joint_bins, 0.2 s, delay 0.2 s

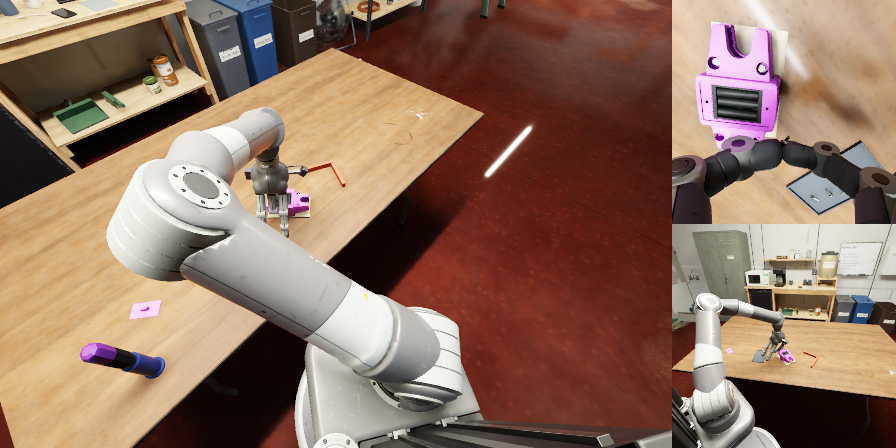R joints -69 50 -65 103 35 73 149, 572 223 90, 3 6 -100, -99 11 -3, 0, tips 0 -13 158, 30 117 164, 0 8 160, -30 116 163. Torso joints 659. Base. Camera 11 143 757, 56 -11 -82, -19 -98 0

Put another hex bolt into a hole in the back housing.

129 131 127 125 127 129 131 0 128 128 128 128 127 129 128 128 128 128 128 128 128 128 128 128
